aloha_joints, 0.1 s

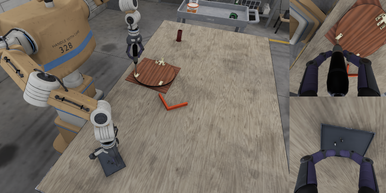R joints 93 27 -128 55 -58 23 -25, 493 -368 29, 0 4 -100, -86 52 2, 9, tips 0 -13 130, 0 12 131. L joints 125 27 -120 120 -63 16 45, 353 211 181, 4 -1 -100, 71 71 2, 23, tips 0 20 146, 0 -20 146. Torso joints 472. Base. Camera 762 -677 824, -25 65 -71, 93 37 1
[2.176, 0.473, -2.103, 2.098, -1.092, 0.279, 0.780, 0.19, 0.000, 0.020, 0.146, 0.000, -0.020, 0.146, 1.630, 0.479, -2.230, 0.957, -1.014, 0.405, -0.443, 0.07, 0.000, -0.013, 0.130, 0.000, 0.012, 0.131, 0.472, 0.000, 0.000, 0.000]

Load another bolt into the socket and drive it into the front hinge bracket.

[2.180, 0.474, -2.101, 2.099, -1.094, 0.285, 0.780, 0.07, 0.000, -0.003, 0.136, 0.000, 0.015, 0.128, 1.622, 0.453, -2.243, 0.915, -1.032, 0.397, -0.486, 0.07, 0.000, -0.013, 0.130, 0.000, 0.012, 0.131, 0.471, 0.000, 0.000, 0.000]
